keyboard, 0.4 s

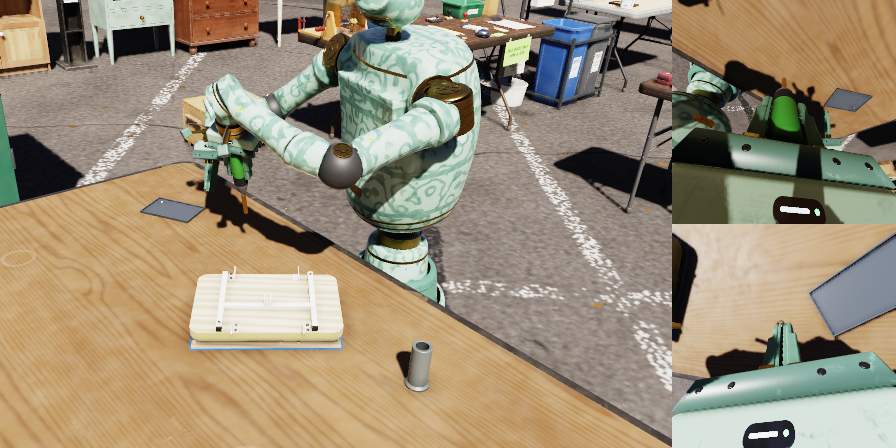R -294 750 1600, -6 89 -44, -76 25 61, 2. L -188 616 1407, 7 94 32, -95 -4 32, 33. Base. Camera 849, 3 47 88, 100 -6 0

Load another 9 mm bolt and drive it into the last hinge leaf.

R> d69 s48 k13 q17 j18 x2 L> d2 f12 w18 i2 x10
